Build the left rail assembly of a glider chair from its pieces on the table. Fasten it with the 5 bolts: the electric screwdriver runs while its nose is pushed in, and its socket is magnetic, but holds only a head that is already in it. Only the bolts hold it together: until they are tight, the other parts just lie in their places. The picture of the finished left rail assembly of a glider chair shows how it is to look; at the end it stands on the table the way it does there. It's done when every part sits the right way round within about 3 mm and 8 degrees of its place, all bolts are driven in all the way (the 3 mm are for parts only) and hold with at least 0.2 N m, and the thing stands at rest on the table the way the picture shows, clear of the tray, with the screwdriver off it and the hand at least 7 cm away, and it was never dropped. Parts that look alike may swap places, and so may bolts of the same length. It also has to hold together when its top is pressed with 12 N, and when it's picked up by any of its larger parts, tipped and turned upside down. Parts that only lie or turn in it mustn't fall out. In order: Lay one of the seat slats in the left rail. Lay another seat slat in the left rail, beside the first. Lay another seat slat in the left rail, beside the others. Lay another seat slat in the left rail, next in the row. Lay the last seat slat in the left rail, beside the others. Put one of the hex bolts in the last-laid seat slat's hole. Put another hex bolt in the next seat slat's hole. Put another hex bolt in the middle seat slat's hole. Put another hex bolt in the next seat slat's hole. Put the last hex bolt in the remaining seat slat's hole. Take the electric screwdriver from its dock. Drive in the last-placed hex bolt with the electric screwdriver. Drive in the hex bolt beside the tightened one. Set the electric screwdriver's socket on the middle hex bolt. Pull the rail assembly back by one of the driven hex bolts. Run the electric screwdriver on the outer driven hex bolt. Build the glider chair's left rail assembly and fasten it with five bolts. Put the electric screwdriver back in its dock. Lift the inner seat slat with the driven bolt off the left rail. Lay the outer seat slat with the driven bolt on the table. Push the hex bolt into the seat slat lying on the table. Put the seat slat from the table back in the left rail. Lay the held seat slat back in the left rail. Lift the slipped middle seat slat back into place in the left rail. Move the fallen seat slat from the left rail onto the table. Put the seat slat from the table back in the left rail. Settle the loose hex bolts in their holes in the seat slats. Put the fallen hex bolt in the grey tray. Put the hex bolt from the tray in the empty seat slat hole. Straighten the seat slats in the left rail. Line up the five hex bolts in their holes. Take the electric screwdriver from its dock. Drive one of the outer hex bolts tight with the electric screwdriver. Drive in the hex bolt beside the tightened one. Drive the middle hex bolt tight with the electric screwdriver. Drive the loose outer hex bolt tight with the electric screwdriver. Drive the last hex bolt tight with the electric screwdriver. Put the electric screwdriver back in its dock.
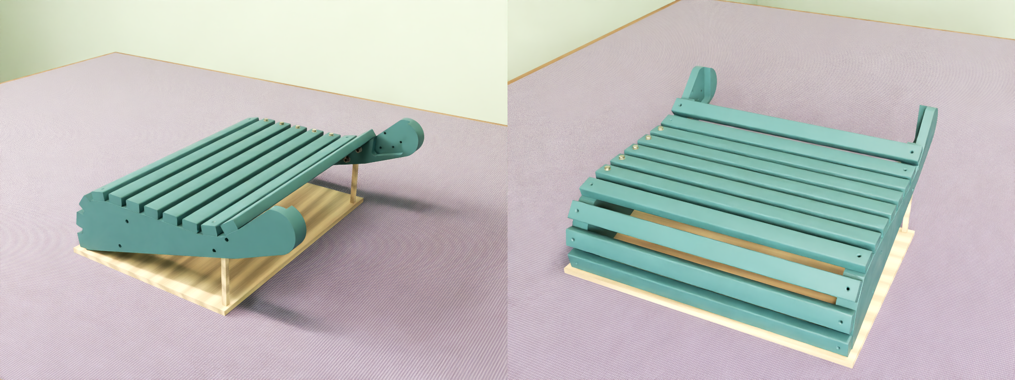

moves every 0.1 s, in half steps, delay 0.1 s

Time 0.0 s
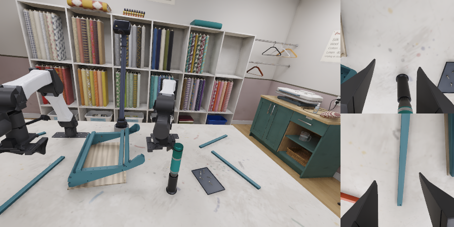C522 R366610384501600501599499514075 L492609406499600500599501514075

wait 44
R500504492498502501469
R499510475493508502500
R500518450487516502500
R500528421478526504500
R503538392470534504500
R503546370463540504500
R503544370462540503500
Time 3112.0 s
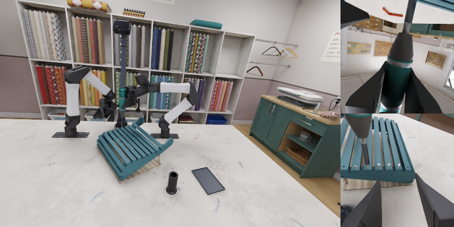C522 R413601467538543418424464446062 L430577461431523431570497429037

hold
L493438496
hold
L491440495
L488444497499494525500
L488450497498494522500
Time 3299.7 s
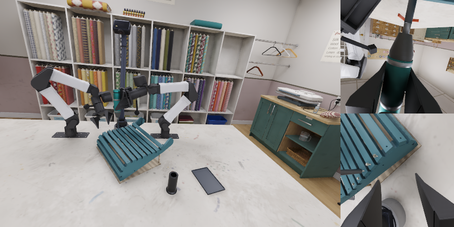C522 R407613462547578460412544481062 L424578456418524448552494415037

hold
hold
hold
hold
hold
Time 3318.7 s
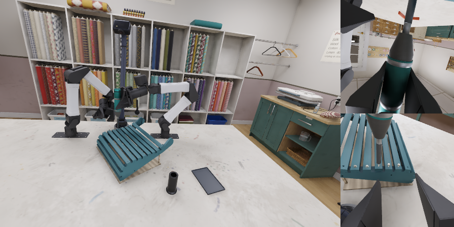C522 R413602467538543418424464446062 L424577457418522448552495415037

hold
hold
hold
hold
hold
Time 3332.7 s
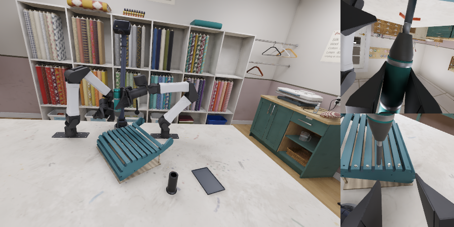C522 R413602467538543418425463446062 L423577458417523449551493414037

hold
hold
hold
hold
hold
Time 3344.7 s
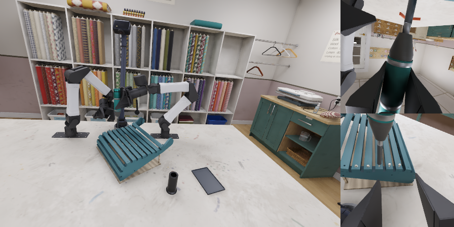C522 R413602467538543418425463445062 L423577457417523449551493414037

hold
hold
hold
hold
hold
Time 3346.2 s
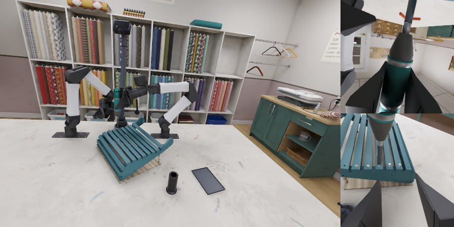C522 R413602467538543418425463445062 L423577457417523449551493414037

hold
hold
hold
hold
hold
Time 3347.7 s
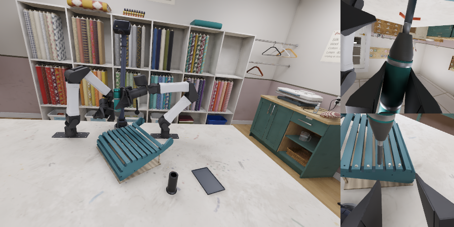C522 R413602467538543418425463445062 L423577457417523449551493414037

hold
hold
hold
hold
hold
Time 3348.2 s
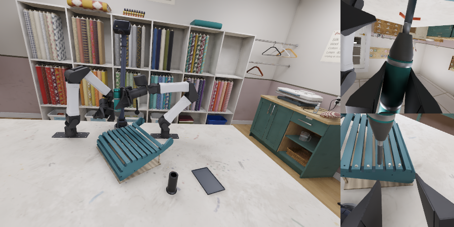C522 R413602467538543418425463445062 L423577457417523449551493414037

hold
hold
hold
hold
hold
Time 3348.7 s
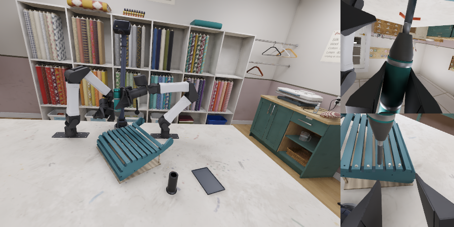C522 R413602467538543418425463445062 L423577457417523449551493414037

hold
hold
hold
hold
hold
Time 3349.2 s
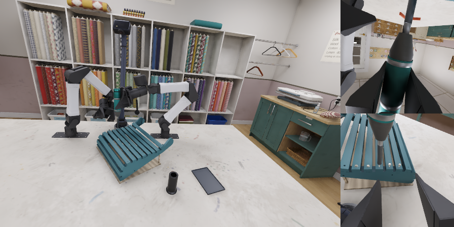C522 R413602467538543418425463445062 L423577457417523449551493414037

hold
R504494499496498501500
R499494483499502498500
R491494460502506494500
R476488426504514493500 L487410494
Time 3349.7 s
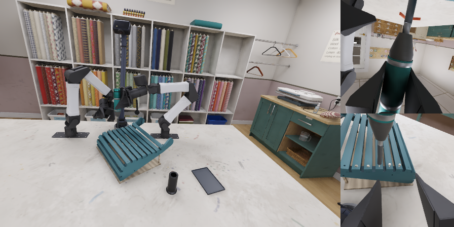C522 R413602467538543418424463446062 L423577457417523449551493414037

R458484394509522490500
R440486378518530489500
R429490379525536486500
R425492393530538484500
R425492407532538482500
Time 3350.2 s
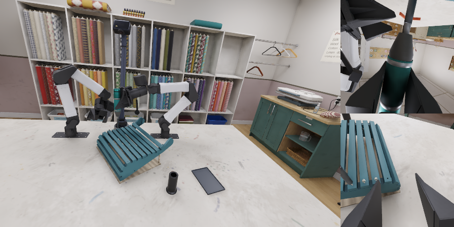C522 R405599450527547416415472457062 L423577457417523449551493414037

R430486425537536480500
R438480442540532478500
R447478455540530476500
R455474468543526473500
R467464478544524469500
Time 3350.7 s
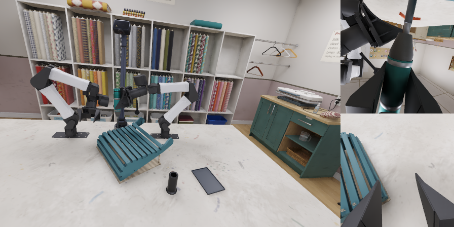C522 R393595437518559421404492473062 L423577457417523449551493414037

R475456486545522467500
R479450494544520465500
R482444499544516465500
R484436504544514463500
R490428505543510461500
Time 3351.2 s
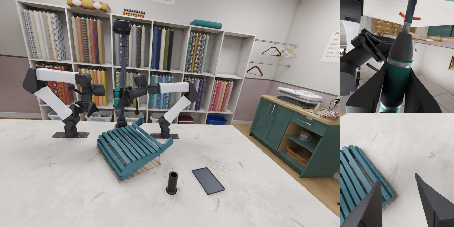C522 R389587433521571432402518488062 L423577457417523449551493414037

R502418509543508461500
R514412510540504462500
R526414510535502465500
R535420508529498467500
R542428506523496471500
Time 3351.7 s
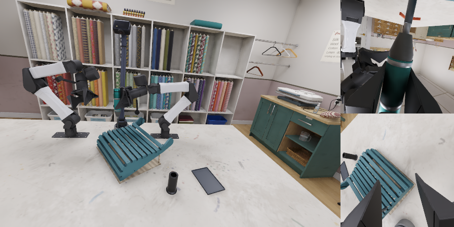C522 R390572433535576445410543501062 L423577457417523449551493414037

R552430501519494472500
R576420489516494473500
R601408476513492470500
R625408458510492474500
R644420442505492476500
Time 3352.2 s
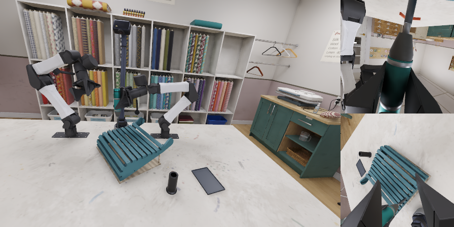C522 R397560431544575451416554507062 L423577457417523449551493414037

R653444428500490485500
R656470417498490493500
R650492407494492500500
R641504398491494502500
R630520390488496507500
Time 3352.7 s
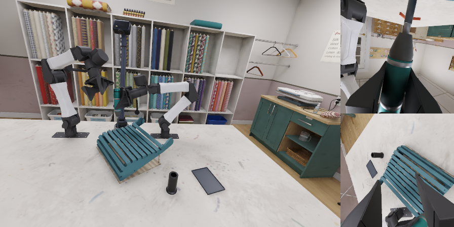C522 R419554418547574452418556508062 L423577457417523449551493414037

R618534383486498511500
R608546382486500513500
R597552385488500513500
R579546402488500511500
R561534420490498507500
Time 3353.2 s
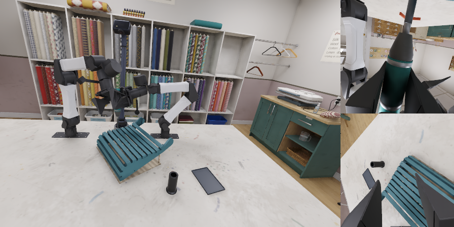C522 R436564401539577449413549507062 L423577457417523449551493414037

R542514443489498503500
hold
hold
hold
hold
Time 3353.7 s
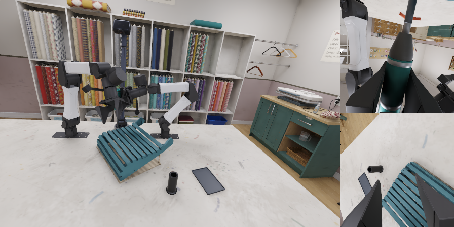C522 R442569394536577448411545505062 L423577457417523449551493414037

hold
hold
hold
R508488486
hold
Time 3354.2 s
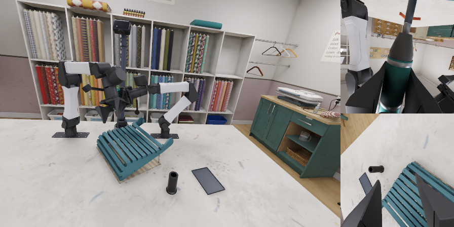C522 R442568394537577448411546505062 L423577457417523449551493414037

hold
hold
hold
hold
hold
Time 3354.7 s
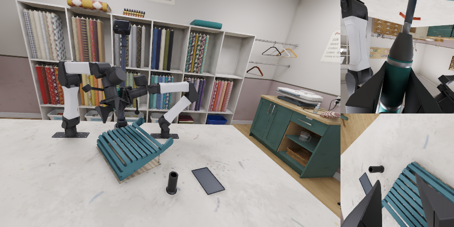C522 R442568394537577448411546505062 L423577457417523449551493414037

hold
hold
hold
hold
hold
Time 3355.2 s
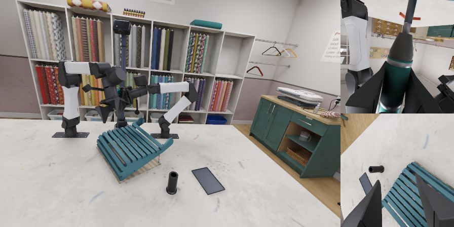C522 R442568394537577448411546505062 L423577457417523449551493414037

hold
hold
hold
hold
hold
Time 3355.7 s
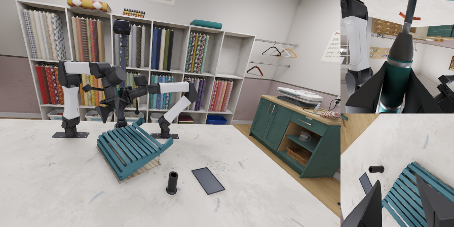C522 R442568394537577448411546505062 L423577457417523449551493414037

hold
hold
hold
hold
hold
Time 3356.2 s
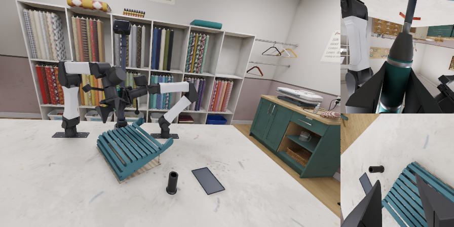C522 R442568394537577448411546505062 L423577457417523449551493414037

hold
hold
hold
hold
hold
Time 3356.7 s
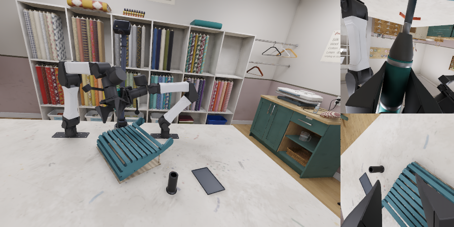C522 R442568394537577448411546505062 L423577457417523449551493414037

hold
hold
hold
hold
hold
